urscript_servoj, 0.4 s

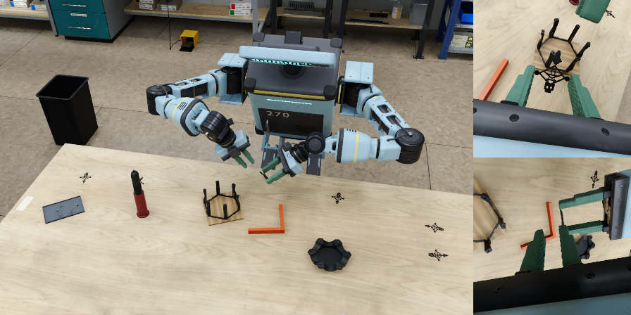R joints 129 44 -87 105 123 -76 40, 462 -103 994, -18 49 -85, -29 80 53, 20. L joints 116 37 -91 126 -120 41 -143, 450 -32 935, 29 -75 -60, -91 -41 7, 47. Torso joints 357. Base. Camera 1745 185 2098, -75 -19 -64, -23 97 -3
servoj([2.2599, 0.7633, -1.5243, 1.8322, 2.1387, -1.3218, 0.7003]) # right
rq_move(208) # right
servoj([2.0244, 0.6505, -1.5801, 2.2067, -2.0998, 0.7102, -2.4950]) # left
rq_move(145) # left
set_torso([0.357])
set_base([0.000, 0.000, 0.0000])

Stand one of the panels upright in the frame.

servoj([2.2588, 0.7636, -1.5248, 1.8324, 2.1384, -1.3210, 0.6999]) # right
servoj([2.0091, 0.5798, -1.5638, 2.1749, -2.1692, 0.6756, -2.5247]) # left
rq_move(156) # left
